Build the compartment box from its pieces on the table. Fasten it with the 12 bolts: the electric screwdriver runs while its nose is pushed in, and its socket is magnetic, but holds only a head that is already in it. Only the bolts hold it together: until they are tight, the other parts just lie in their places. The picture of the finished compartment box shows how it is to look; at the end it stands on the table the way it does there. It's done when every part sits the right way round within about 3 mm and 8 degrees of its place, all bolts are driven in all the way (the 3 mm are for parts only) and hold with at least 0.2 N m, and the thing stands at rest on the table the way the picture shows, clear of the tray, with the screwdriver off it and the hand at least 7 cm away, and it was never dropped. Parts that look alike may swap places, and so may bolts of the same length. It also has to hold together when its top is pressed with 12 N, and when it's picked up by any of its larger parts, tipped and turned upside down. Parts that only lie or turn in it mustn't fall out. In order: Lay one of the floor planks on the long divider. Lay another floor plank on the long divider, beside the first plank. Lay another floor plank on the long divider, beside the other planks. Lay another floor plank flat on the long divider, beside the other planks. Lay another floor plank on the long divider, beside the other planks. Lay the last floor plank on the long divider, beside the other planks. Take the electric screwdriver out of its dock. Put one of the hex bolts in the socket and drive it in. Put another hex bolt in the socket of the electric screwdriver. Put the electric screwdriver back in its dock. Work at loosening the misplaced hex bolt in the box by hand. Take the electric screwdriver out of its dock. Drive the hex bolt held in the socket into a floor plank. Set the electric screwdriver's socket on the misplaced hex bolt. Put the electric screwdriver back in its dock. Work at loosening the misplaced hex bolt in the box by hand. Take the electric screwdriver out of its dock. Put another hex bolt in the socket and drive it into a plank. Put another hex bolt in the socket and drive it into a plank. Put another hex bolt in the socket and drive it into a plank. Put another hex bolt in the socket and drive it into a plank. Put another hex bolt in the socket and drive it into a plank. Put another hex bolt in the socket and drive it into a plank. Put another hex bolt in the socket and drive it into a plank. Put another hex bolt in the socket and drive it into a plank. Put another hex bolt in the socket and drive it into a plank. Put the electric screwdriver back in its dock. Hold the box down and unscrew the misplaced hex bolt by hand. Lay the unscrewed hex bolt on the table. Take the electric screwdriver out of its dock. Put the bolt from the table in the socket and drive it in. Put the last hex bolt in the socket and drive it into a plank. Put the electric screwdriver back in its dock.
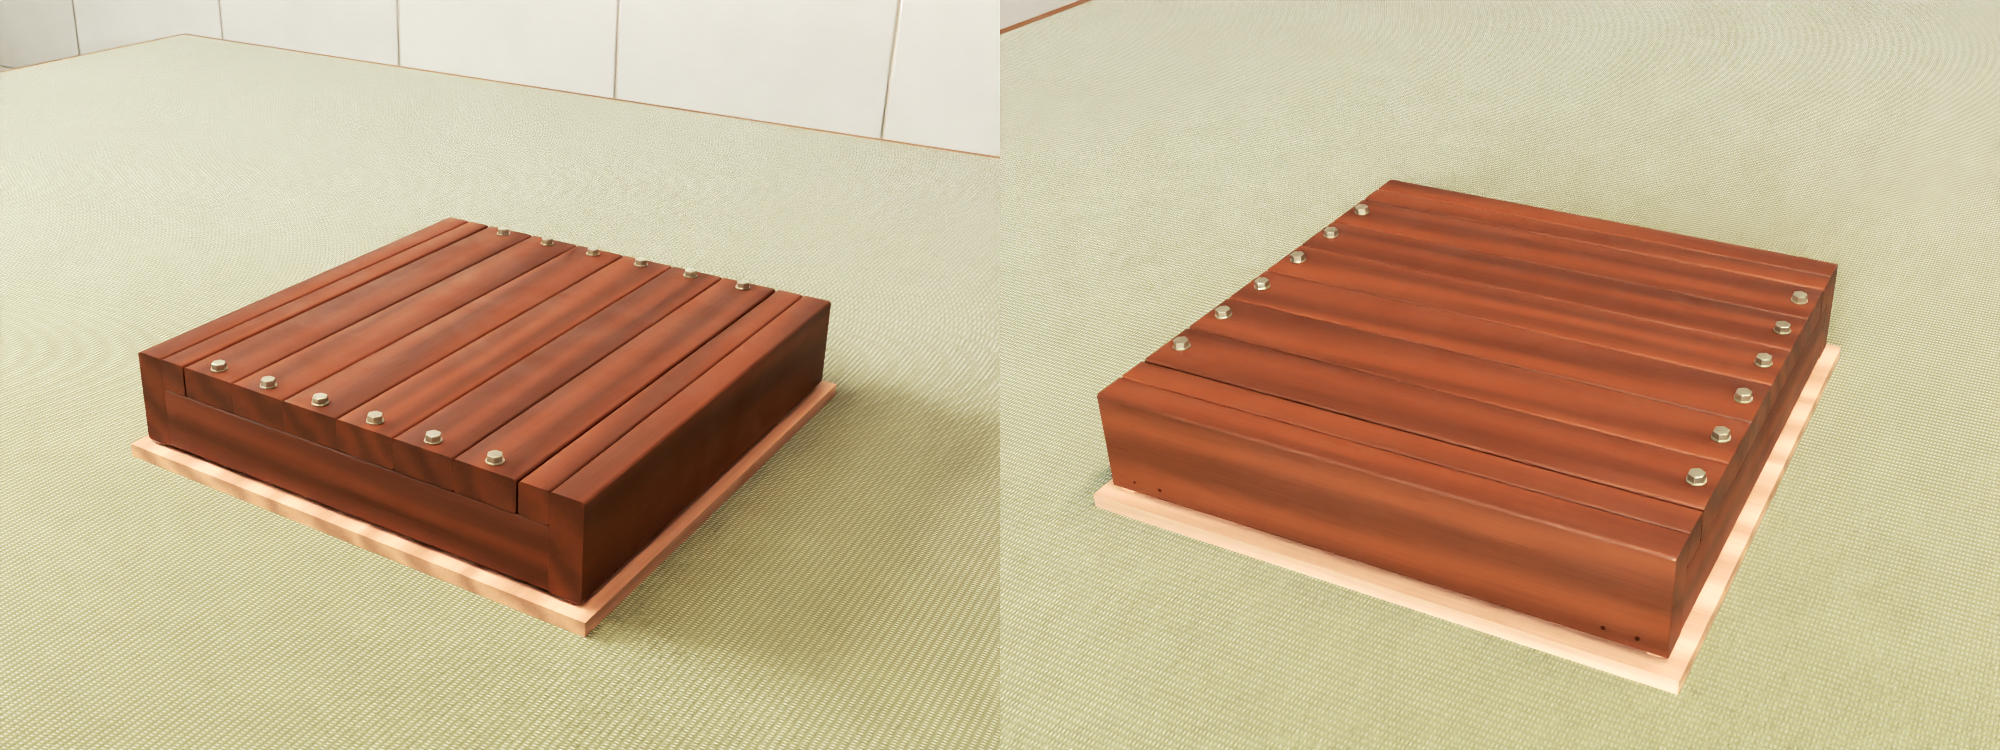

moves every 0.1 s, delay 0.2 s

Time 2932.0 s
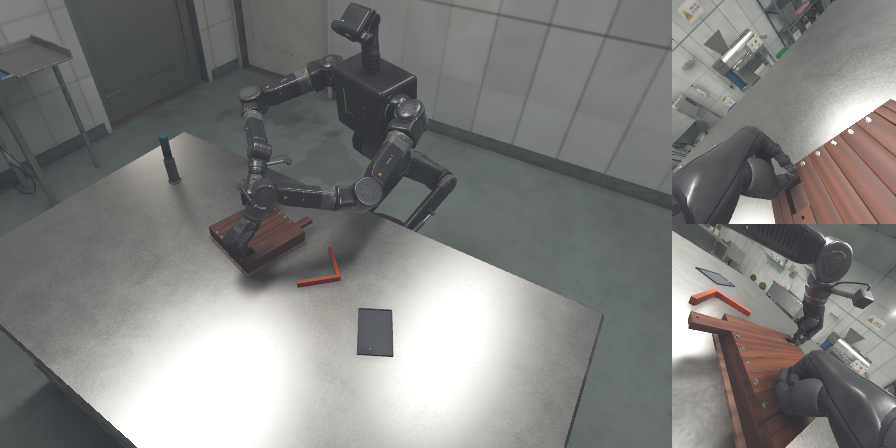C544 R434760532500593464496464407000t534568598i521543563m505540564r490538559l478537555e418716648 L427754480500600500576500565000t512461625i521449625m507455568r490458561l479460556e520722513

Lt503492496
Li499505498r500500501
Rt499487510 Lt501493497
hold
Lt498505501i498493501
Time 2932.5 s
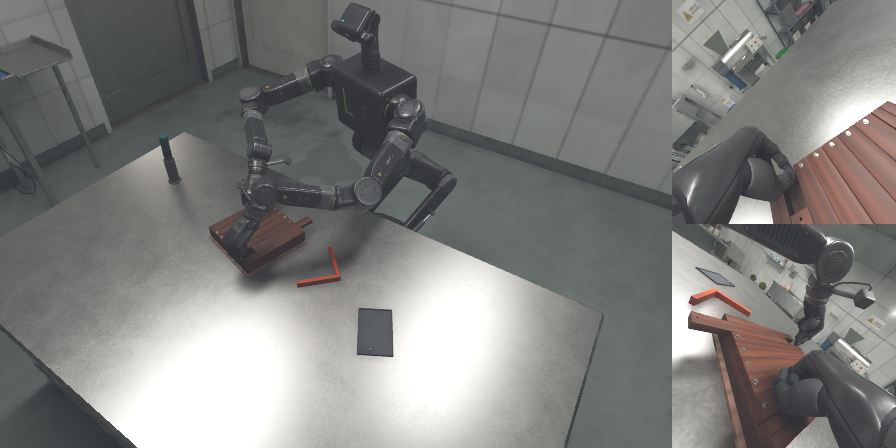C544 R433760532500593464496464407000t534568598i521543563m505540564r490538559l478537555e418716648 L426754480500600500576500565000t518459623i518451624m506455569r490458561l479460556e520722514

Rt498487510 Lt498508501i498490501
Lt497508501
Lt496504500i502492502
L501500499t492500500i506500501
Lt490496500i508503500
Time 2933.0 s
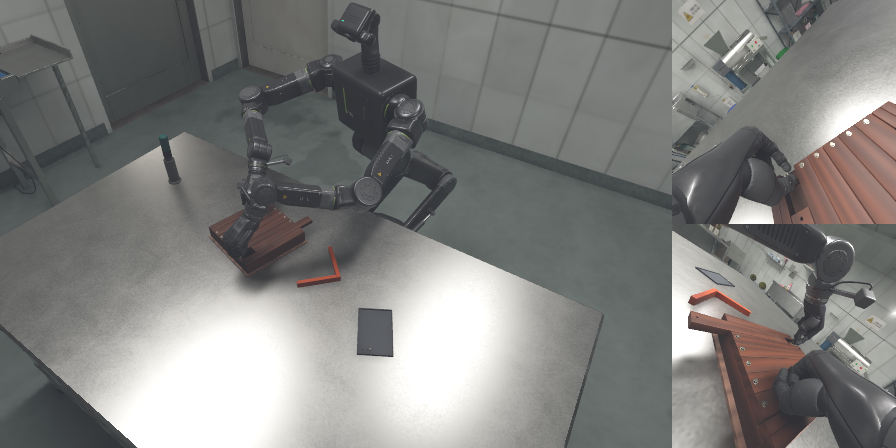C544 R433760532500593464495464407000t534568598i521543563m505540564r490538559l478537555e418716647 L426753480500600500576500565000t517465624i517446624m506455569r490458562l479460556e520722513

Lt493494500i506505500
Lt499493500i502506499
Lt504491499i497508498
Lt507490498i495510497
Lt508495499i496506498
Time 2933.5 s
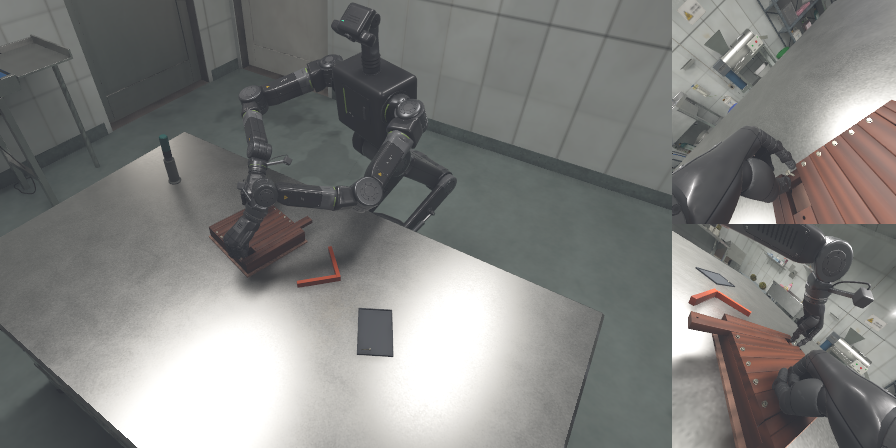C544 R433760532500593464496464407000t534568598i521543563m505540564r490538559l478537555e418716648 L427753479500600500576500565000t508462624i525446626m507455569r490458562l479460556e520722513

hold
Lt507494498
hold
Lt506492497i498506497
hold
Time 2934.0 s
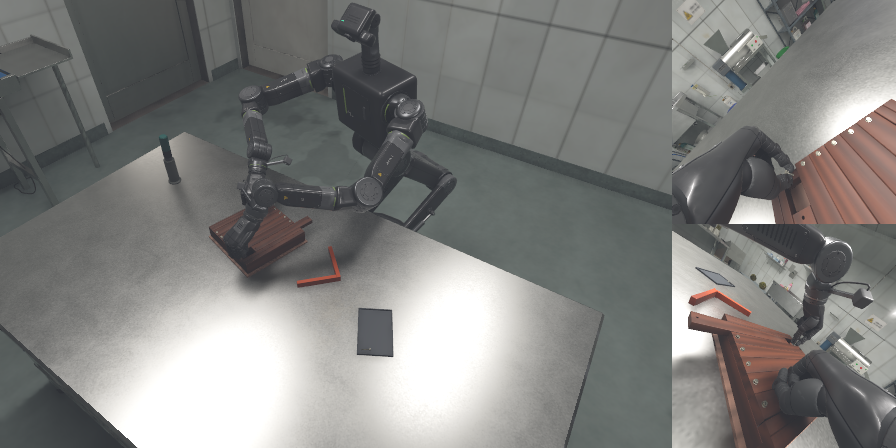C544 R433760532500593464496464407000t534568598i521543563m505540564r490538559l478537555e418716648 L427754480500600500576500565000t512462625i521449625m507455569r490458562l479460556e520722513

Lt504491496i498507497
hold
hold
Lt497505501i499497501
Lt497509501i499494500
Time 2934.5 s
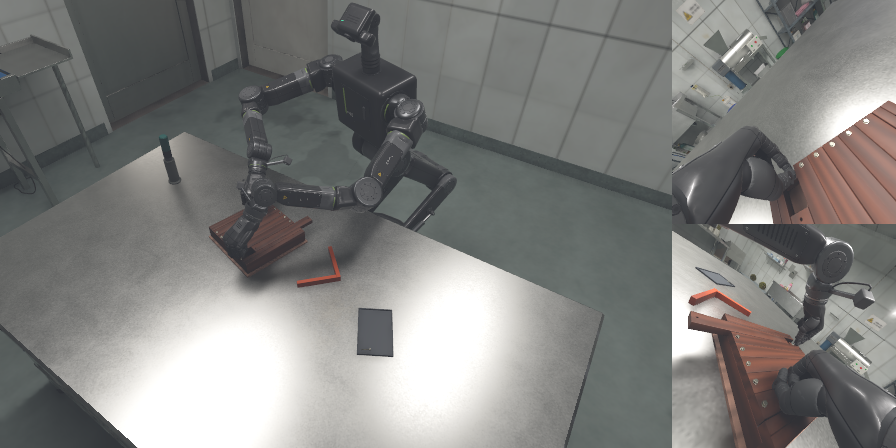C544 R433760532500593464495464407000t534568598i521543563m505540564r490538559l478537555e418716648 L426754480500600500576500565000t520458623i517449625m507455569r490458562l479460556e520722514

Lt497509501i499493500
Lt495505500i501496500
Rt498487509 Lt493501500i505499500
Lt491497500i508502500
Lt492495500i508504500
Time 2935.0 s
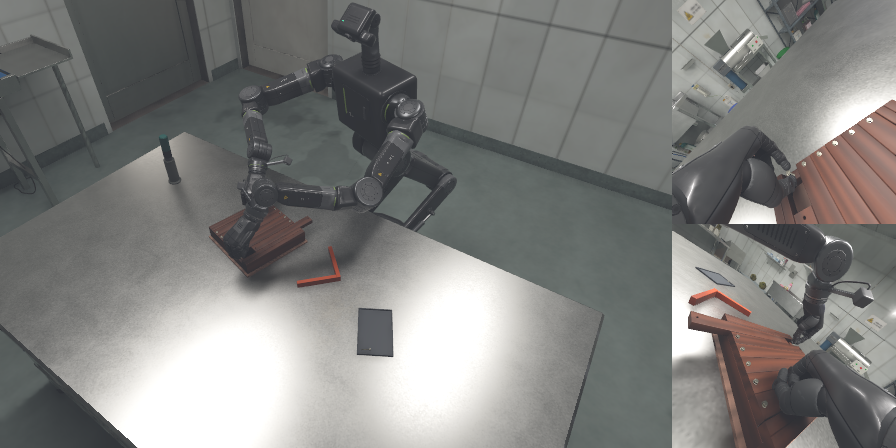C544 R434759532500593464496464407000t534568598i521543563m505540564r490538559l478537555e418716648 L427753479500600500576500565004t516467624i517442625m507455569r490458562l479460556e520722513

Lt496494500i503505500
Rt498487510 Lt502493500i498507499
Lt506491498i495510497
Lt507491498i496509497
Rt498488510 Lt508495499i498505499
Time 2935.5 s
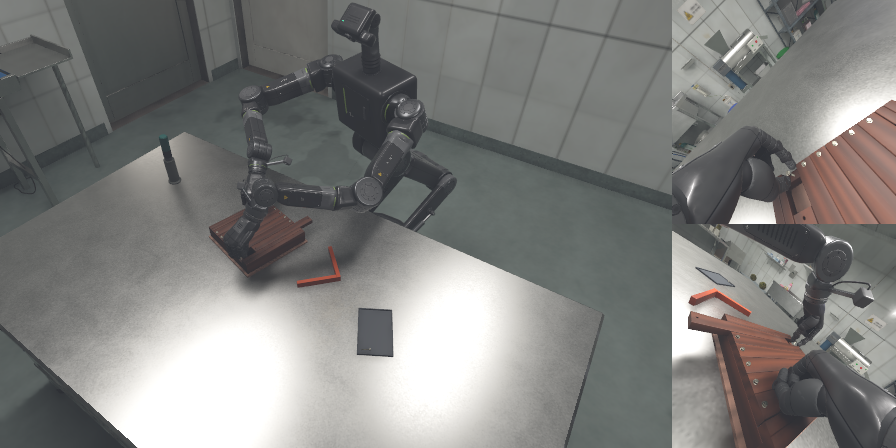C544 R434760532500593464496464407000t534567598i521542563m505540564r490538559l478537555e418716648 L427753479500600500576500565000t508461624i524447625m507455569r490458562l479460556e520722513

Li498505498
Lt507494498
Lt506493497i498506497
Lt506492497i498507497
hold
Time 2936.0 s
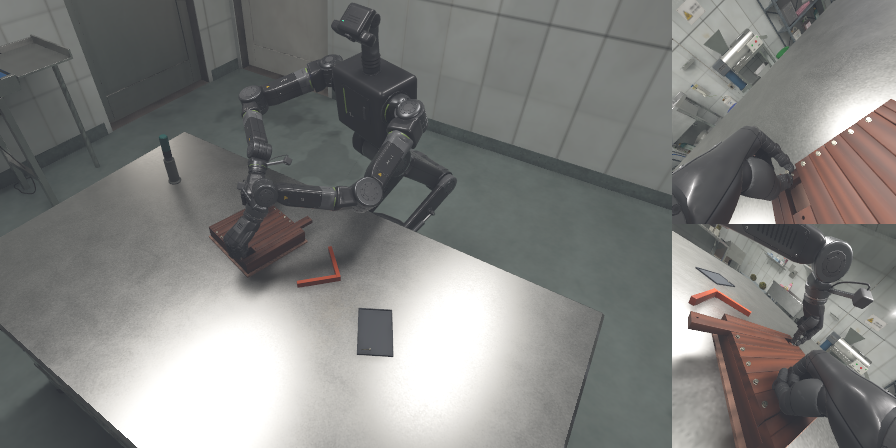C544 R434760532500593464496464407000t534568598i521542563m505540564r490538559l478537555e418716648 L427754479500600500576500565000t512462625i520448625m507455569r490458562l479460556e520722513

Lt505491497i499508497
hold
hold
Lt497506501i499495501
Lt497509501i499492501
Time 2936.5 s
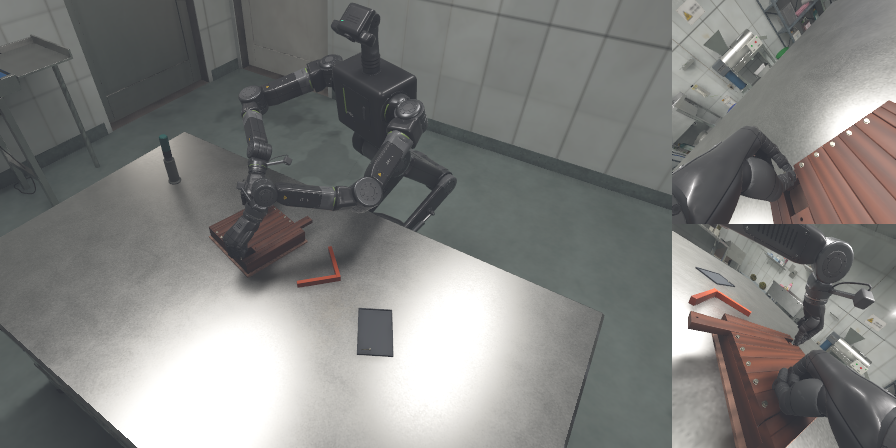C544 R434760532500593464496464407000t534568598i521542563m505540564r490538559l478537555e418716648 L426754480500600500576500565000t519460624i517449625m507455569r490458562l479460556e520722514

Rt497489510 Lt496508500
Lt493503500i503497500
Lt491499500i507501500
Lt491496500i509504500
Rt498489509 Lt494495500i505505500
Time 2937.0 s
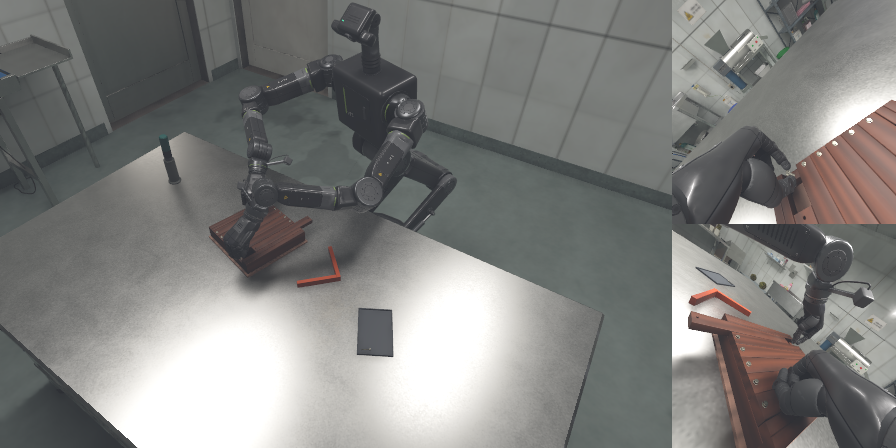C544 R434760532500593464496464407000t534568598i521543563m505540564r490538559l478537555e418716648 L427753479500600500576500565004t515467624i517442626m507455569r490458562l479460556e520722513

Lt500494500i500506499
Lt505491499i496509498
Lt508490498i496510497
Lt508495499i497506498
hold
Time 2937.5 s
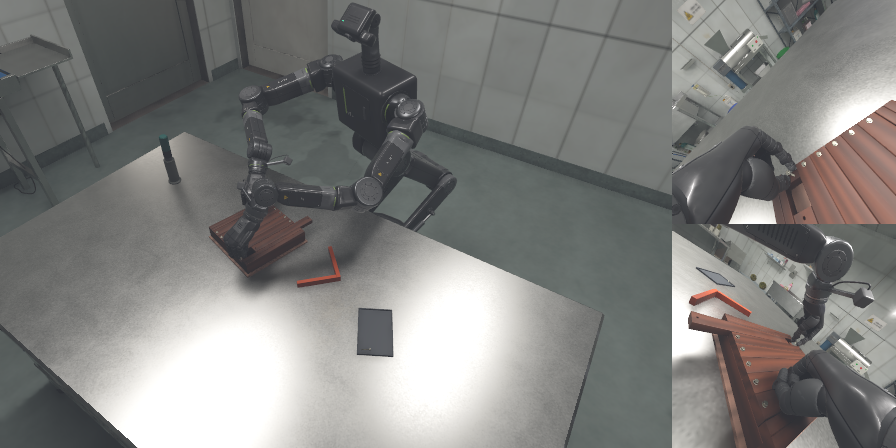C544 R434760532500593464496464407000t534568598i521543563m505540564r490538559l478537555e418716648 L427753479500600500576500565000t508460624i523449625m507455569r490458562l479460556e520722513

Lt507494498
Li498505497
Rt498489509 Lt505492497i498505497
Li498505497
L501498498t502492496i498504498
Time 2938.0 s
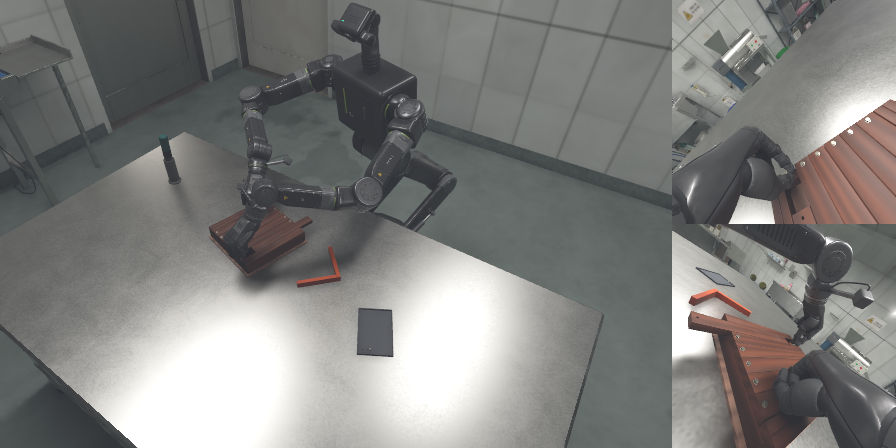C544 R434760532500593464496464407000t534568598i521543563m505540564r490538559l478537555e418716648 L427754480500600500576500565000t515462625i521450625m507455569r490458562l479460556e520722513

Lt501493497
hold
Lt498505501i499495502
Lt498508501i499492502
Lt497508501i499493501
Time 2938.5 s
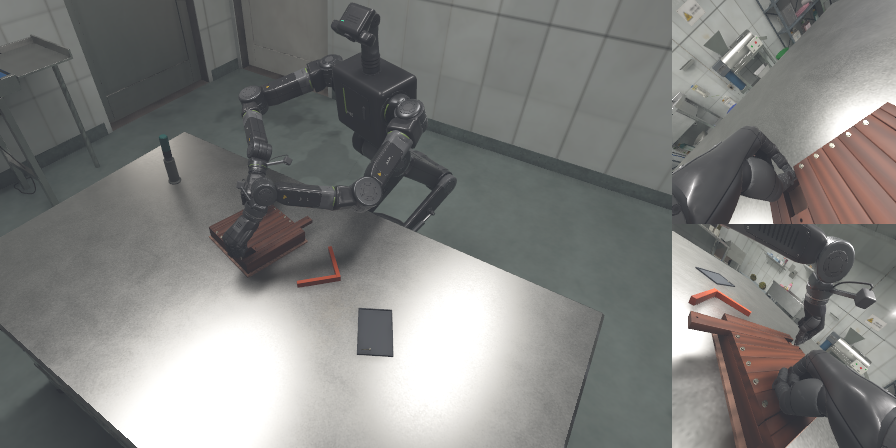C544 R434760532500593464496464407000t534568598i521543563m505540564r490538559l478537555e418716648 L426753480500600500576500565000t519459623i517450624m507455569r490458562l479460556e520722514

Lt495504500i502496500
Lt492500500i506500500
Lt491497500i509503500
Lt492495500i507505500
Lt498494499i502505499
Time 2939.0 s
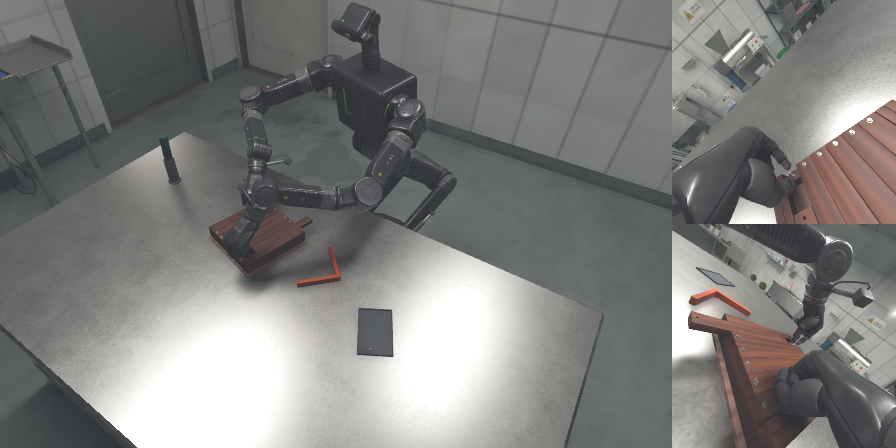C544 R434760532500593464496464407000t534568598i521543563m505540564r490538559l478537555e418716648 L427753479500600500576500565004t514467624i518442626m507455569r490458562l479460556e520722513

Lt503492499i497508498
Lt507490498i495510497
Lt508494499i496506498
Lt508495499
hold
